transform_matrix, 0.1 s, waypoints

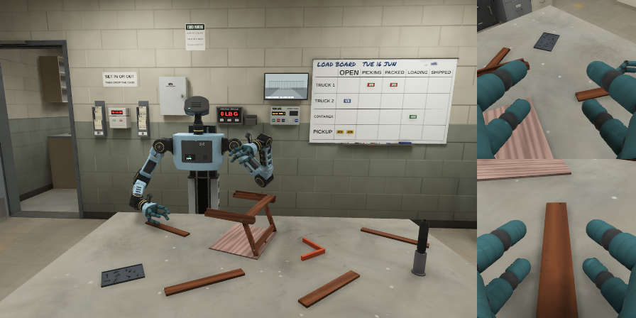R 479 -112 59, 49 84 -24, 87 -50 0, 46, tips 19 -31 131, 19 31 131, -19 31 131, -19 -31 131. L 442 271 373, 67 -66 -34, -70 -71 0, 46, tips 19 31 131, 19 -31 131, -19 -31 131, -19 31 131. Base. Camera 1856 367 625, -98 -6 -18, -6 100 0
right matrix: 0.121 0.866 0.485 0.479 0.203 -0.500 0.842 -0.112 0.972 -0.003 -0.236 0.059; gripper: 0.046; thumb: 0.019 -0.031 0.131; index: 0.019 0.031 0.131; middle: -0.019 0.031 0.131; ring: -0.019 -0.031 0.131
left matrix: 0.245 -0.701 0.670 0.442 -0.237 -0.713 -0.660 0.271 0.940 0.002 -0.341 0.373; gripper: 0.046; thumb: 0.019 0.031 0.131; index: 0.019 -0.031 0.131; middle: -0.019 -0.031 0.131; ring: -0.019 0.031 0.131
base: 0.000 0.000 0.000

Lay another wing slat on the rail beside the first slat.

right matrix: 0.125 0.865 0.485 0.479 0.209 -0.501 0.840 -0.111 0.970 -0.004 -0.243 0.043
left matrix: 0.245 -0.697 0.674 0.442 -0.235 -0.717 -0.656 0.272 0.941 0.002 -0.339 0.372
base: 0.000 -0.001 0.000
